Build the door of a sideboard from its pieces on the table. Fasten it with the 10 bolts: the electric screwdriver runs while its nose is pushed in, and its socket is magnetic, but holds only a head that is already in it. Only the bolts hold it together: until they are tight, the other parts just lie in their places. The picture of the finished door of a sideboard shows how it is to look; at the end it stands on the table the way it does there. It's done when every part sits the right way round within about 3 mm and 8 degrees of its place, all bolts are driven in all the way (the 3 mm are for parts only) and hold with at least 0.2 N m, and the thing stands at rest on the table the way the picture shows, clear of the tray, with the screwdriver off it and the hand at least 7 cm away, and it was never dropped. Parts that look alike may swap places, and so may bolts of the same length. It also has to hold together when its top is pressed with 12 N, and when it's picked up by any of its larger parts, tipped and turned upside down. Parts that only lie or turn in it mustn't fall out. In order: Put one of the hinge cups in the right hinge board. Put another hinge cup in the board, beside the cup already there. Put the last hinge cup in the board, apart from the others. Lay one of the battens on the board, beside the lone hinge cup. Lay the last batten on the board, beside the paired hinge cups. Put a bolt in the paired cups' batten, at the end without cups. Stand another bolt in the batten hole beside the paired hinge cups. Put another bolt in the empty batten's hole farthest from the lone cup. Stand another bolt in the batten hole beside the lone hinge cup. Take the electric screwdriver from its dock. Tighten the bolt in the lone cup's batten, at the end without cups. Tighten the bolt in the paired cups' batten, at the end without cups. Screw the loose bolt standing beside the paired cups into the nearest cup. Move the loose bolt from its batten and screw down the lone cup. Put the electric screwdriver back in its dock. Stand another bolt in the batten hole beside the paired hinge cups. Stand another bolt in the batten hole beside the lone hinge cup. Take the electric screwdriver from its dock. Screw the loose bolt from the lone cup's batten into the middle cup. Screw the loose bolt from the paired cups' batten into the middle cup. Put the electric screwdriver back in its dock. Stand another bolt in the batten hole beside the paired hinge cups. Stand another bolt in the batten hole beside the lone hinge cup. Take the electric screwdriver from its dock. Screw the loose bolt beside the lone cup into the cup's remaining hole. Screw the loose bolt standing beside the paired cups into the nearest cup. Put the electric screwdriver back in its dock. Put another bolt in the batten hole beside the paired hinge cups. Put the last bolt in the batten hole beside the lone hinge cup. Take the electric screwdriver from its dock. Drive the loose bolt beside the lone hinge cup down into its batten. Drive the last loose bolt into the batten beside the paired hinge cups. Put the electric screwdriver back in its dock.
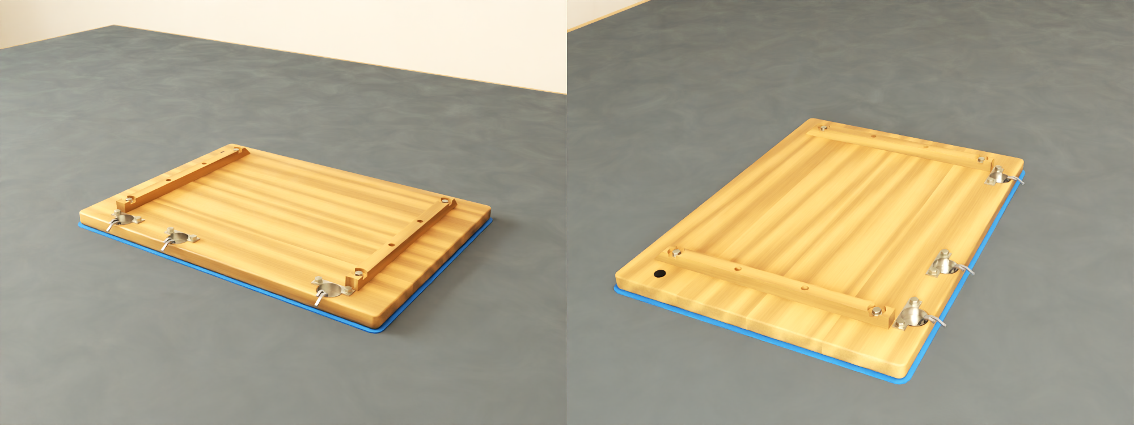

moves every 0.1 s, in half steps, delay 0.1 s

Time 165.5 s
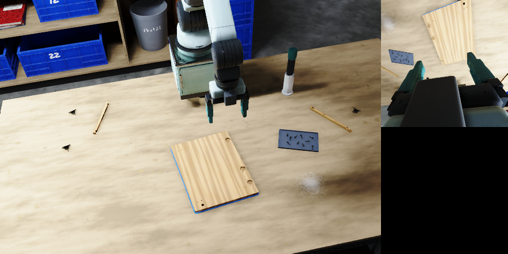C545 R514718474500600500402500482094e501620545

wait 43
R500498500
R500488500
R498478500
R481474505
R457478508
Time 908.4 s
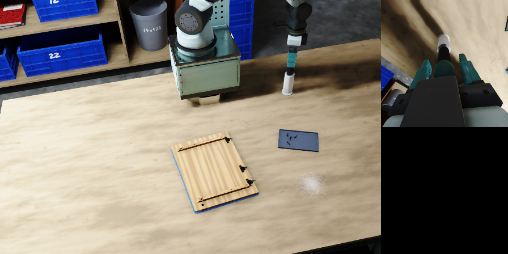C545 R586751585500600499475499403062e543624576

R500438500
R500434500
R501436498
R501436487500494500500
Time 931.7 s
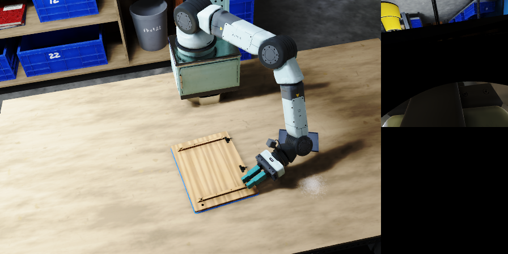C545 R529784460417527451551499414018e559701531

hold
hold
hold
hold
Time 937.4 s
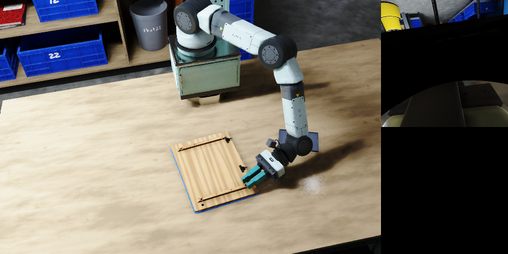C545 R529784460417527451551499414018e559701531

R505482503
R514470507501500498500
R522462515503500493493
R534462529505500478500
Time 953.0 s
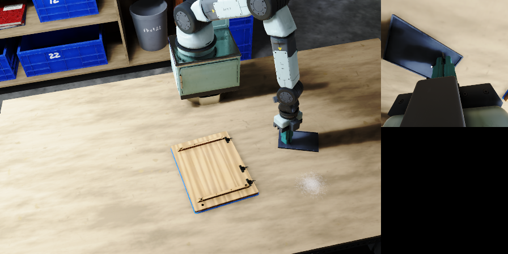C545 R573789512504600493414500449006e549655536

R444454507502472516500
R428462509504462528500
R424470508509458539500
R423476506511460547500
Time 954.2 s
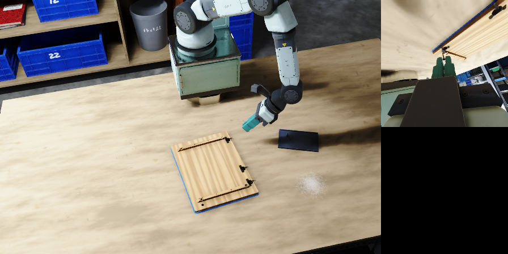C545 R532773516432573504478484404006e550655537

R436508509526486551500
R440514508522492548500
R445522509512496542500
R452528507506498534500
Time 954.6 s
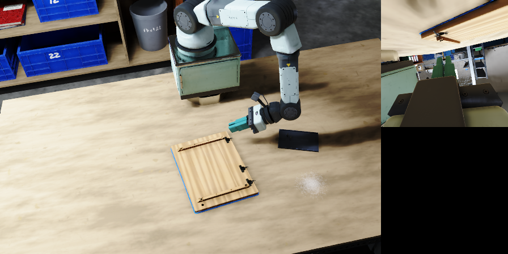C545 R518775517410542507491498400006e557672534

R468528503502500518500
R480526503
R490518500
R496510499500500498500
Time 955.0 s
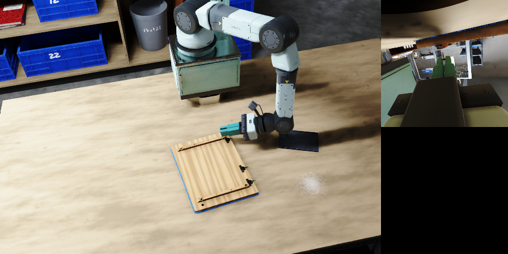C545 R511780518404527508492500400006e559685533

hold
R500502500
hold
hold
hold
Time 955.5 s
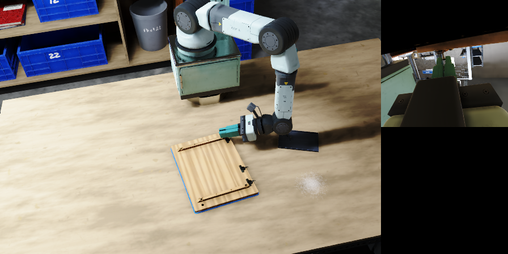C545 R510782518404528508492500400006e559686532

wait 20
R500500502
R500502502
hold
R500504500
R500504500
R500504500
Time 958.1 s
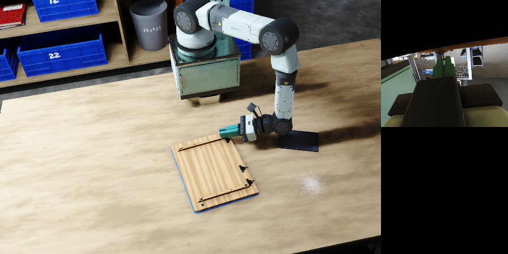C545 R510782518404528508492500400006e559687532

hold
R500504500
R500502500
hold
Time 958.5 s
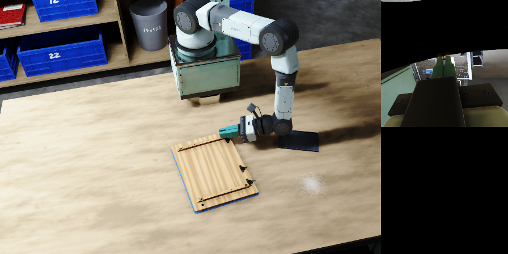C545 R510782518404527508492500400006e559687532

hold
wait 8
R500500500
hold
R500502500
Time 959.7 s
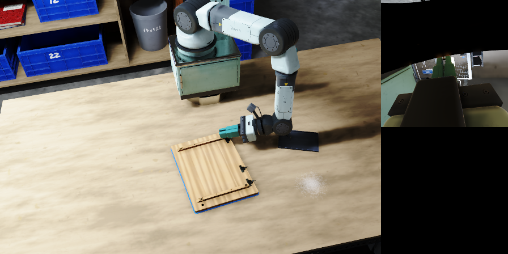C545 R510782518404527508492500400006e559687532

hold
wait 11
R501502498
hold
R500500500
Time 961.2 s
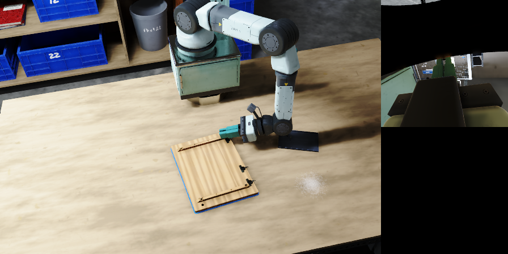C545 R511783518404528508492500400006e559687532

hold
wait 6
R500502500
hold
R500502500
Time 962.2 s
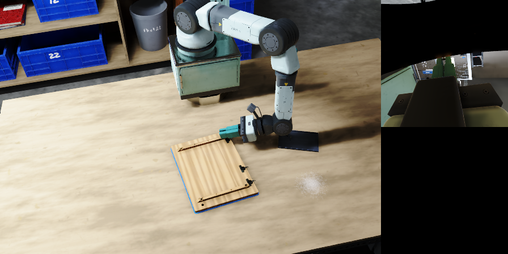C545 R511783518404528508492500400006e559687532

hold
R500502500
hold
R500502500
R500502500
R500502500
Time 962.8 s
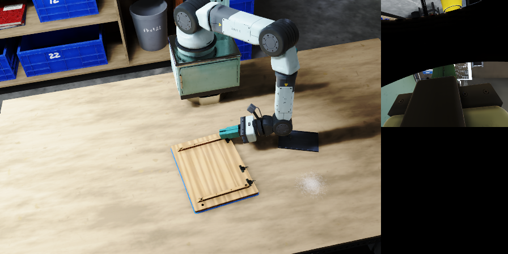C545 R511783518404528508492500400006e559688532

R500502500
R500502500
R500502500
R500502500
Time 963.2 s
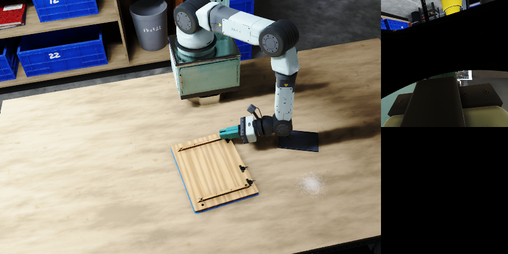C545 R511784518404528508492500400006e559688532

hold
hold
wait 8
R500498500500500500514
R500498500500500500512
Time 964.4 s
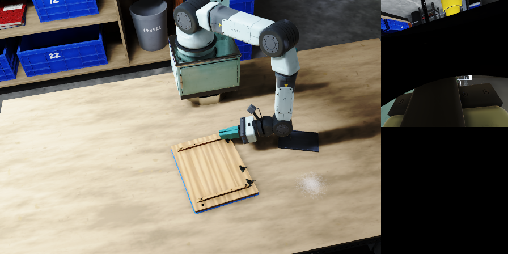C545 R511784518404528508492500400006e559688532

hold
hold
hold
hold
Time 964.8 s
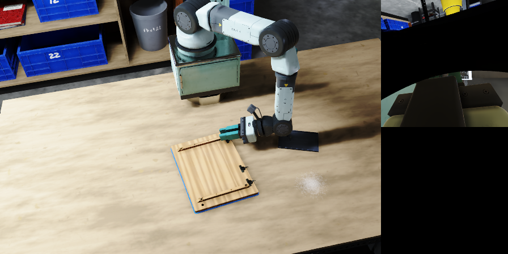C545 R511784518404528508492500400018e559688532

hold
hold
hold
hold
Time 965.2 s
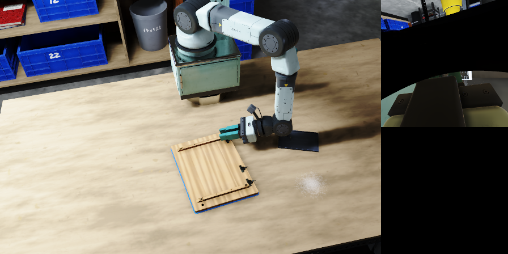C545 R511784518404528508492500400018e559688532

hold
hold
hold
hold
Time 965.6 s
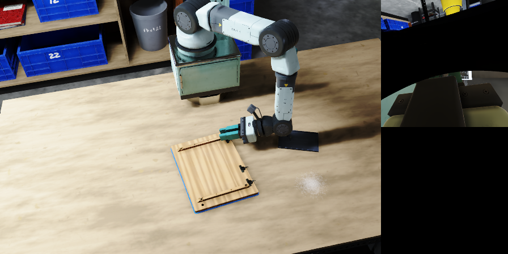C545 R511784518404528508492500400018e559688532

hold
hold
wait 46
R502490500
R508478500
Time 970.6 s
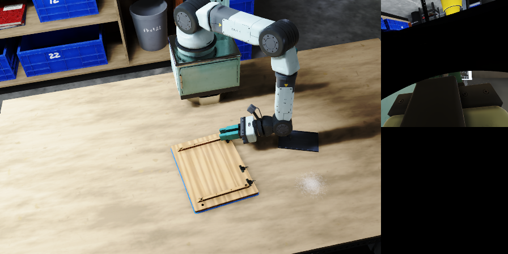C545 R511784518404528508492500400018e559688532

R519464504500500498500
R531454509499500494500
R543444519498500484500
R554440530497500472540
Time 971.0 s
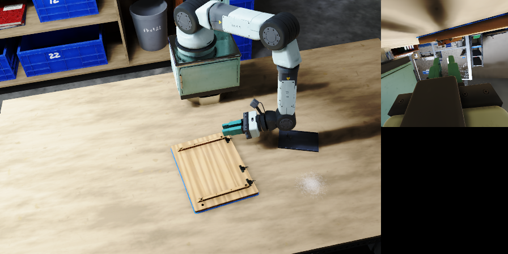C545 R515775520405531507492499400018e559676535

R563438541498500464540
R566440546499500459540
R567442550498500457540
R571442555496500458529
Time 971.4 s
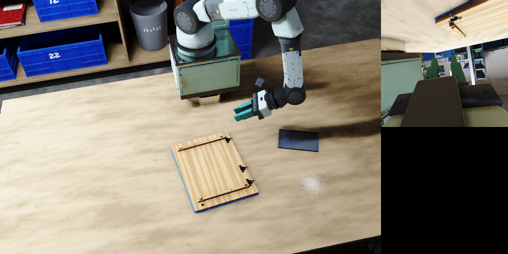C545 R527764527415552506492500400035e555657541

R571442559496502458500
R571444559498502457500
R569450558498500457500
R571452559498500457500
